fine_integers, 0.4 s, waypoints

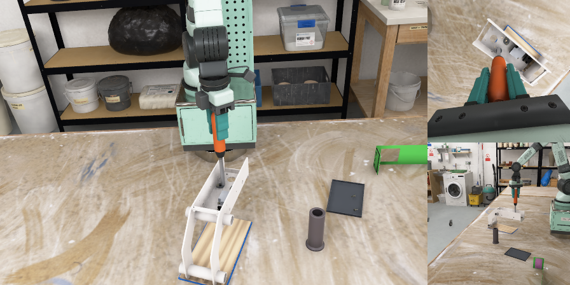R 376 24 1056, 1 0 -100, 86 51 1, 30. Camera 1247 88 1579, -84 -8 -54, -4 100 -8
37573,2357,105624,15532,27249,90,2950

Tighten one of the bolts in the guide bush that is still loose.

37579,2340,105480,15641,27115,103,0
